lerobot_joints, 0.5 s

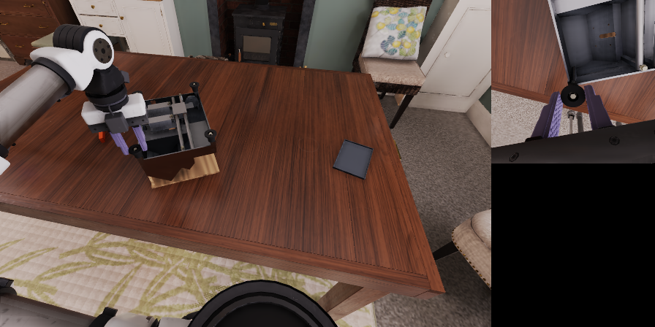R joints -97 102 77 101 75 100 -35, 582 349 162, -1 0 -100, 49 -87 0, 31. Torso joints 508. Base. Head 11 48. Camera 247 15 538, 66 13 -74, 19 -98 0
{"j1.pos": -97.3, "j2.pos": 102.5, "j3.pos": 77.2, "j4.pos": 100.6, "j5.pos": 75.1, "j6.pos": 100.4, "j7.pos": -35.5, "grip.pos": 28, "t1.pos": 508.2, "forward.pos": 0.0, "left.pos": 0.0, "turn_left.pos": 0.0, "pan.pos": 10.8, "tilt.pos": 48.1}

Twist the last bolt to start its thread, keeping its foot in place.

{"j1.pos": -97.2, "j2.pos": 104.5, "j3.pos": 77.7, "j4.pos": 99.4, "j5.pos": 73.0, "j6.pos": 99.7, "j7.pos": -50.6, "grip.pos": 20, "t1.pos": 508.2, "forward.pos": 0.0, "left.pos": 0.0, "turn_left.pos": 0.0, "pan.pos": 10.8, "tilt.pos": 48.1}
